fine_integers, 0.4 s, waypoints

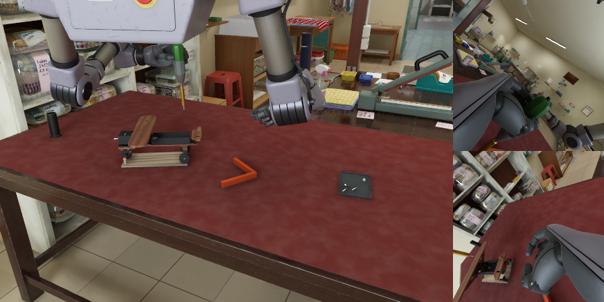R 473 -160 925, -35 86 -36, 91 23 -34, 6, tips 15 32 108, 22 61 110, 5 44 74, -11 40 66, -27 38 59. L 434 78 1137, -63 -77 -7, -76 63 -13, 27, tips 15 -25 124, 22 -67 125, 5 -66 125, -12 -66 121, -31 -62 109. Base. Camera -766 -344 1391, 88 19 -43, 21 -98 -1
47317,-15961,92483,-13922,-14121,-5379,556,1497,3169,10825,2212,6081,10968,500,4368,7414,-1133,4033,6580,-2708,3776,5927,43368,7847,113693,6265,-15752,7720,2710,1532,-2453,12419,2224,-6676,12524,500,-6650,12508,-1250,-6635,12149,-3120,-6198,10919,0,0,0

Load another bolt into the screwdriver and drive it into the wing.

43771,-25263,89200,-16358,-16189,-4256,577,1505,3122,10826,2239,6101,10969,500,4371,7350,-1140,4043,6564,-2713,3786,5946,41439,16622,111093,7289,-14959,8243,1235,1943,-5832,11125,2122,-4766,11858,500,-5732,12185,-1347,-6306,12111,-3139,-6191,10921,4,-1,0
